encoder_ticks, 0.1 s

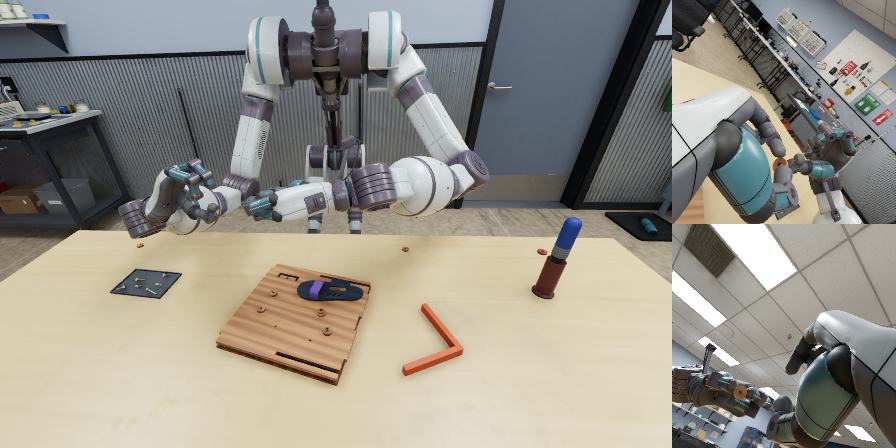R joints 40 15 9 93 127 -70 -77, 703 -175 283, 34 93 -14, 4 13 99, 18, tips 24 31 133, 25 85 136, 9 54 92. L joints 62 31 -43 100 101 -39 30, 689 -98 271, -38 -90 -21, -92 39 -4, 5, tips 24 -39 134, 27 -73 136, 9 -55 81. Torso joints 467. Base. Camera 1233 127 550, -85 -9 -52, -8 100 -3
2506,2214,2145,3106,3496,1248,1171,18,24,31,133,25,85,136,9,54,92,2754,2396,1554,3190,3196,1603,2393,5,24,-39,134,27,-73,136,9,-55,81,467,0,0,2048

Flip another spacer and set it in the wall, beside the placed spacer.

2512,2182,2151,3094,3539,1256,1141,19,24,31,133,25,85,135,9,54,92,2749,2350,1570,3159,3222,1632,2411,0,25,-43,132,28,-70,134,9,-55,81,466,0,0,2048
